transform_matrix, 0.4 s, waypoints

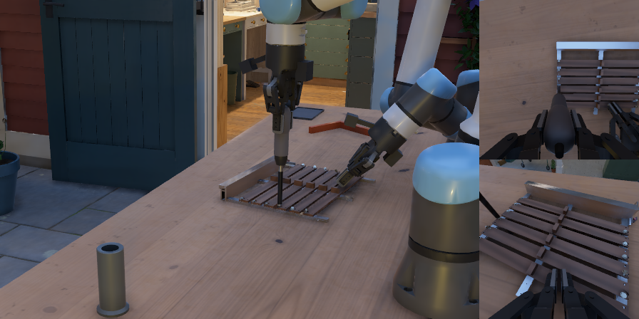R 308 1 38, 62 17 -76, 26 -97 -1, 6. L 406 175 197, 0 1 -100, -14 -99 -1, 34. Camera 13 1418 513, 35 -89 -29, -93 -37 1
right matrix: 0.738 0.260 0.623 0.308 0.192 -0.966 0.175 0.001 0.647 -0.009 -0.763 0.038; gripper: 0.006
left matrix: 0.990 -0.143 0.001 0.406 -0.143 -0.990 0.007 0.175 0.000 -0.007 -1.000 0.197; gripper: 0.034

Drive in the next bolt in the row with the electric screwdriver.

right matrix: 0.744 0.261 0.615 0.308 0.194 -0.965 0.175 0.001 0.639 -0.011 -0.769 0.032; gripper: 0.008
left matrix: 0.990 -0.143 0.000 0.408 -0.143 -0.990 0.007 0.171 -0.001 -0.007 -1.000 0.195; gripper: 0.024
